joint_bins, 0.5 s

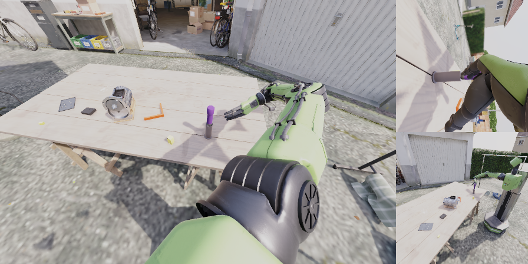R joints -42 87 45 92 2, 325 -594 135, 72 17 -67, -7 98 17, 96, tips 15 -12 123, 21 105 124, 4 106 125, -13 107 122. Torso joints 639. Base. Head -48 50. Camera 102 -58 630, 43 -48 -77, -74 -67 0

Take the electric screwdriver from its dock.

135 115 140 143 66 255 128 128 128 128 128 128 128 128 128 128 128 128 128 128 128 128 128 128
